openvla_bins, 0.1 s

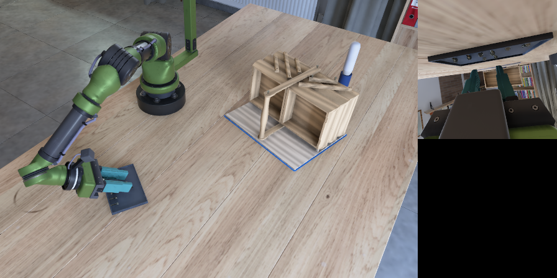R -225 111 940, 77 15 61, -39 -64 66, 34. Camera 1533, 1 -72 -69

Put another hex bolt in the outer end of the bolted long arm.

128 130 129 128 128 128 33
